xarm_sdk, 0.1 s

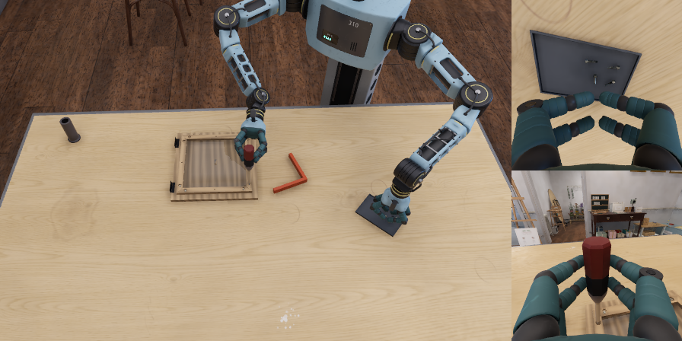R 649 -28 946, 88 45 -17, 46 -89 0, 25, tips 18 -20 131, 19 21 130, -19 21 130, -19 -20 131. L 509 430 801, 14 2 -99, -9 100 0, 5, tips 19 10 109, 19 -11 109, -19 -10 109, -19 10 109. Base. Camera 1314 446 1995, -49 -33 -81, -57 82 1
right.set_servo_cartesian([649.1, -27.6, 945.6, -178.9, -79.9, 26.2])
right.set_gripper_position(193)
right.move_thumb(18.3, -20.3, 131.0)
right.move_index(18.6, 21.2, 130.3)
right.move_middle(-18.6, 21.3, 130.3)
right.move_ring(-18.6, -20.2, 130.5)
left.set_servo_cartesian([509.0, 430.1, 801.2, 179.8, 7.8, -175.0])
left.set_gripper_position(37)
left.move_thumb(18.6, 10.4, 108.9)
left.move_index(18.6, -10.6, 108.6)
left.move_middle(-18.6, -10.3, 108.8)
left.move_ring(-18.6, 10.4, 108.8)
base.move(0.0, 0.0, 0.0)

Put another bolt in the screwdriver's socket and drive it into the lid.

right.set_servo_cartesian([648.5, -27.9, 935.8, -178.7, -80.0, 26.0])
right.set_gripper_position(79)
right.move_thumb(18.8, 4.3, 120.7)
right.move_index(17.6, -16.8, 108.2)
right.move_middle(-18.6, -18.2, 106.5)
right.move_ring(-17.6, 17.1, 109.5)
left.set_servo_cartesian([508.8, 429.9, 801.2, 179.8, 7.8, -175.0])
left.set_gripper_position(39)
left.move_index(18.6, -10.9, 108.8)
left.move_middle(-18.6, -10.5, 109.0)
left.move_ring(-18.6, 10.7, 109.0)
base.move(-0.1, 0.2, 0.0)
